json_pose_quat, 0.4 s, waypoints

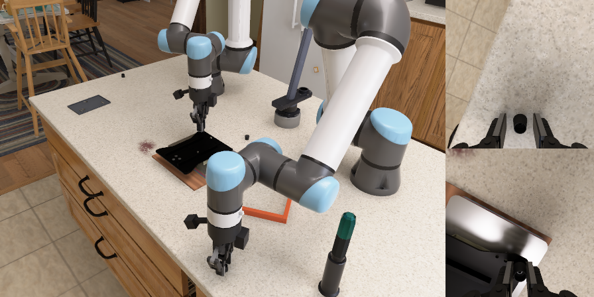R 348 -97 82, -1 -1 -100, -87 -50 1, 15. L 645 372 28, 0 0 -100, -90 -43 0, 32. Camera 1036 817 761, -54 -62 -57, -76 65 1
{"right": {"position": [0.348, -0.097, 0.082], "rotation": [0.004, 0.866, -0.500, -0.001], "gripper": 0.015}, "left": {"position": [0.645, 0.372, 0.028], "rotation": [0.001, -0.846, 0.534, 0.000], "gripper": 0.032}}

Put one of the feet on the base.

{"right": {"position": [0.349, -0.098, 0.080], "rotation": [0.000, 0.866, -0.500, -0.004], "gripper": 0.010}}
